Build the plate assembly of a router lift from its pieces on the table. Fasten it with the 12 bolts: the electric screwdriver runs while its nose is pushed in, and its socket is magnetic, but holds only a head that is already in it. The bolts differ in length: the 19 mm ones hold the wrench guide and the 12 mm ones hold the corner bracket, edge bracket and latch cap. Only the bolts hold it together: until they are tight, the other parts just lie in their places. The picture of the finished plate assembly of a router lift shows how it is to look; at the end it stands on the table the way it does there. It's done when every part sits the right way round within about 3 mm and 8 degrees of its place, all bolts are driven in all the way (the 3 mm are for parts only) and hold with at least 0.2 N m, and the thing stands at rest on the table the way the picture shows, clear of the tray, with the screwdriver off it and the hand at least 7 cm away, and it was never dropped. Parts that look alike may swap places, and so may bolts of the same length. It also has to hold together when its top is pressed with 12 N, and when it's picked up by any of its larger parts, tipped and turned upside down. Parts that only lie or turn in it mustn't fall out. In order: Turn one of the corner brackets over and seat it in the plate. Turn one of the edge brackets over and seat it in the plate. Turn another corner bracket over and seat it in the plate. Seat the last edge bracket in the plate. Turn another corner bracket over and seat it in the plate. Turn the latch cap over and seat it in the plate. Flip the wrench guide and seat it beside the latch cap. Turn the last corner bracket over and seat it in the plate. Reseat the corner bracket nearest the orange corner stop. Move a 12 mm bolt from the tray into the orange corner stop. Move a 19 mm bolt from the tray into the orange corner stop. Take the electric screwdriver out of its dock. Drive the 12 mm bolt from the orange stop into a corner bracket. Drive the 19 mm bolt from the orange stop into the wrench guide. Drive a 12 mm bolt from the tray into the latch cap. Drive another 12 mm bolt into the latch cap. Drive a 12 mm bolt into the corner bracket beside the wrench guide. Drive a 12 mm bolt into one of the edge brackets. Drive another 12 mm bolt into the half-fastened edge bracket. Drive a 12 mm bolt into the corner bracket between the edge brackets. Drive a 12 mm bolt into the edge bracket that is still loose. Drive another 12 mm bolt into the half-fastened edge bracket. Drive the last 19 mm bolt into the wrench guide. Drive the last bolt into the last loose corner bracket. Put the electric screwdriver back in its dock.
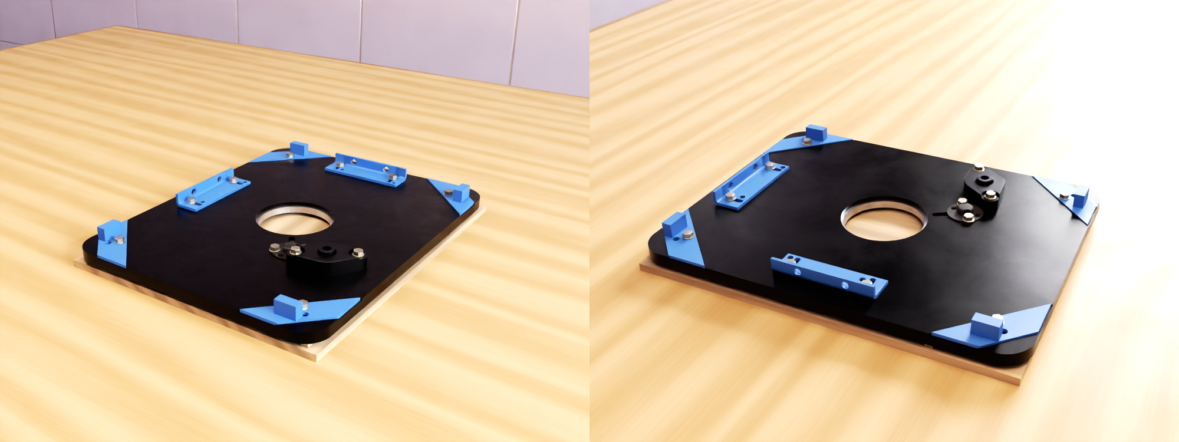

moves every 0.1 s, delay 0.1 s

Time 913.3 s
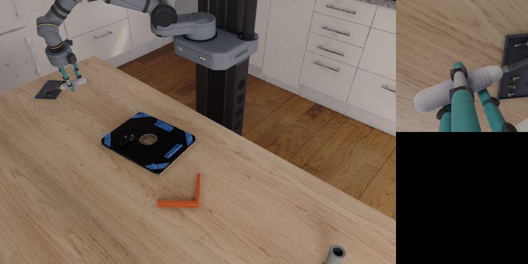C540 R360713587505598520417515447044e403606584

R495500500
R495500500
R494499500
R495499499
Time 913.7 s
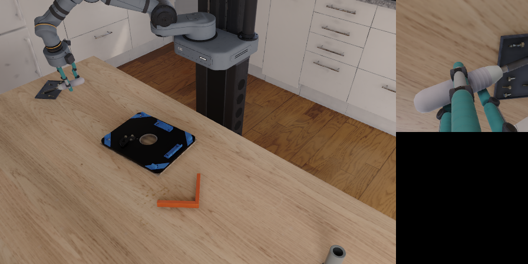C540 R358713587505598520417515447044e402608584

R496499499
R499499500
R502500500
R504501500
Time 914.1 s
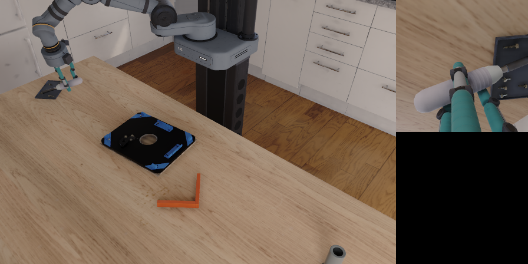C540 R357713587505598520417515447044e402608584

R503500500
hold
hold
hold
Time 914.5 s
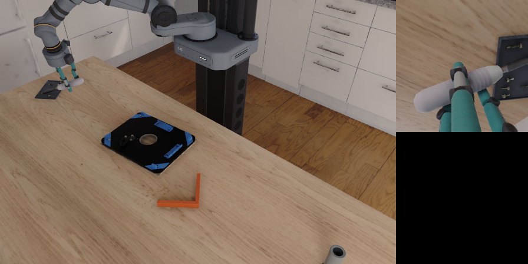C540 R358713587505598520417515447044e402608584

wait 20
R500499498
R499498497500501500500
R498498498
R498498499
R497499500
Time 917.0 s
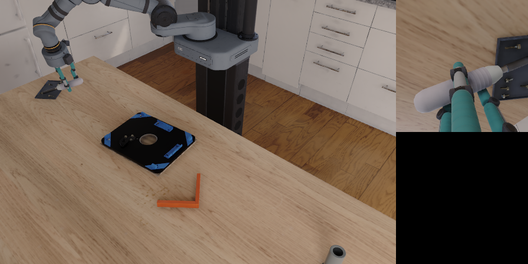C540 R358713586505598520416515448044e402608583

R497499500
R497499500
R497499500
R497499500
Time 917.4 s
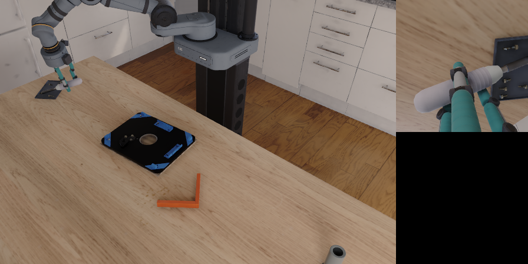C540 R356713586505598520416515447044e401610583

R497499501
R498500501
R499501500
R499502500
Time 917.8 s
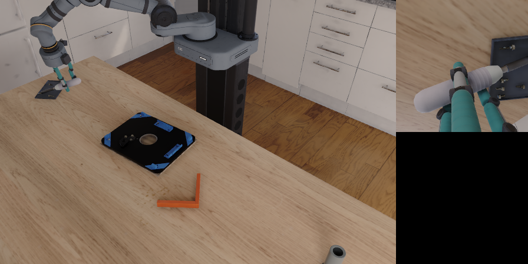C540 R356713586505598520416515447044e401611583

hold
hold
R501500500
hold
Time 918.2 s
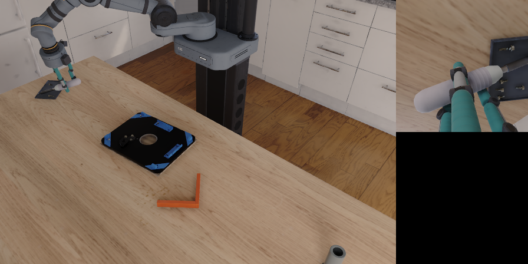C540 R355714586505598520416515447044e401611583

hold
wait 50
R501499500
R502497500
R504494500500500499500
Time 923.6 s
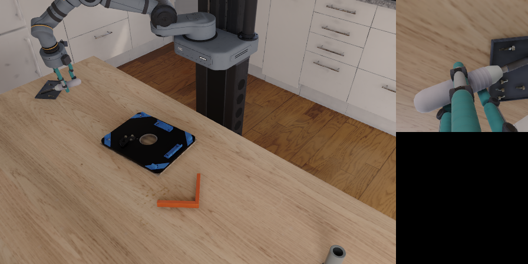C540 R355714586505598520416515448044e401610583

R506488499
R509481497499500499500
R514474493498501497500
R520469490497501495500
